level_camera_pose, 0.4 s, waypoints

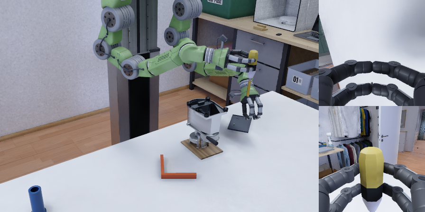R 363 459 1295, 95 7 -29, -30 0 -96, 26, tips 19 -21 146, 18 21 145, -18 21 146, -18 -22 146. L 423 735 1343, 13 66 -74, -7 75 66, 0, tips 18 6 129, 18 -5 129, -18 -7 130, -18 7 130. Base. Camera 1597, 1 45 89, 100 -1 0
R591615574595507471470500404026t500500500i500500500m500500500r500500500 L606684586513566426493575566000t500500500i500500500m500500500r500500500 B500500500

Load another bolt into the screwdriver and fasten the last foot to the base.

R591615574596507472472500404012t500532483i500456474m500454471r500546471 L604679581502547412537582545000t500496497i500507495m500509495r500491495
